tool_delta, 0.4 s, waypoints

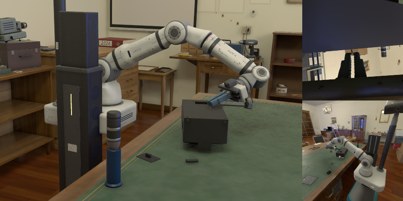R 234 322 1321, -84 38 -40, 43 0 -90, 6. Base. Camera 461, 1 24 97, 100 -3 0

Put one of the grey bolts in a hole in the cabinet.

R502500499501500500494 B499500500
